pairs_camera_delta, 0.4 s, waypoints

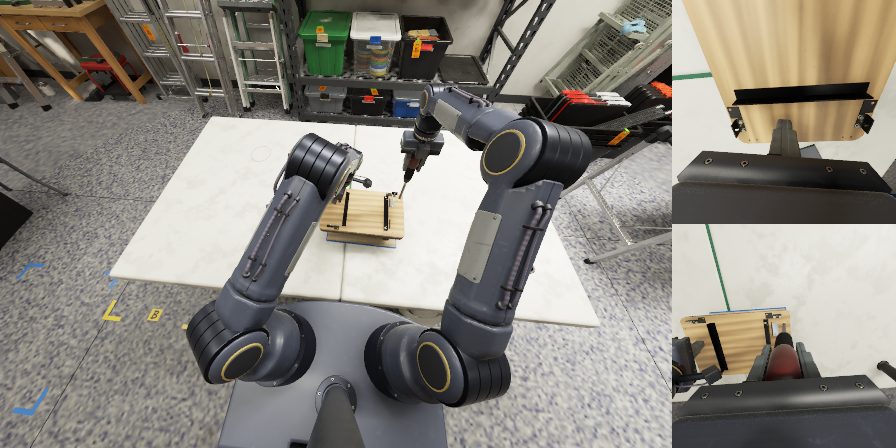R 248 -186 733, 0 51 86, 99 9 -5, 34. L -6 -91 861, -20 46 87, -27 82 -50, 0. Base. Camera 798, 0 -52 -85

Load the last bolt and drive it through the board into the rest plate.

R: position x=+0 y=+1 z=+2 rotation rx=-0.5 ry=-0.4 rz=+0.3 grip=-34 | L: position x=+0 y=+0 z=+1 | base forward=+0 left=+0 turn_left=+0.0
